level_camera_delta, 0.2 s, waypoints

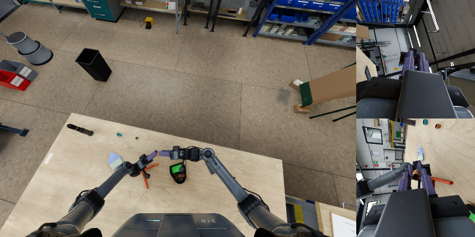R -102 785 70, -95 31 8, 32 90 31, 26. L -148 801 69, 73 -45 51, -32 -89 -33, 13. Base. Head 0 69. Camera 970, 0 93 36, 100 0 0

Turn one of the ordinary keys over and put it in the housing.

R492502500 L500500500500499501495 B500500500 E503500
